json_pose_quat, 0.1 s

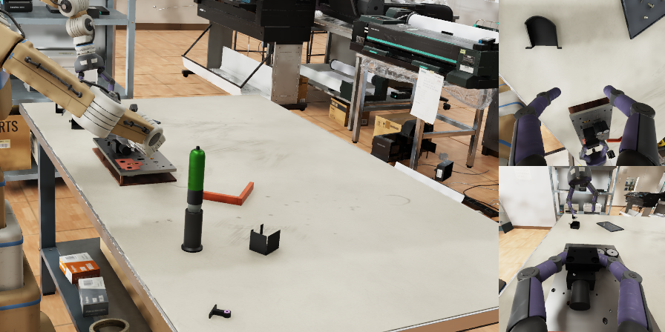R 432 17 853, 1 98 -21, 100 -1 0, 39, tips 0 -28 145, 0 28 146. L 437 311 872, 17 -24 -96, 97 -13 20, 68, tips 0 43 146, 0 -42 147. Base. Camera -154 -1870 1457, 44 83 -33, 89 -44 8
{"right": {"position": [0.432, 0.017, 0.853], "rotation": [0.444, -0.553, -0.545, -0.447], "gripper": 0.039, "thumb": [0.000, -0.028, 0.145], "index": [0.000, 0.028, 0.146]}, "left": {"position": [0.437, 0.311, 0.872], "rotation": [0.147, 0.752, 0.643, -0.013], "gripper": 0.068, "thumb": [0.000, 0.043, 0.146], "index": [0.000, -0.042, 0.147]}, "base": [0.000, 0.000, 0.000]}

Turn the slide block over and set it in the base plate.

{"right": {"position": [0.431, 0.017, 0.848], "rotation": [0.442, -0.555, -0.543, -0.448], "gripper": 0.025, "thumb": [0.000, -0.007, 0.138], "index": [0.000, -0.003, 0.135]}}
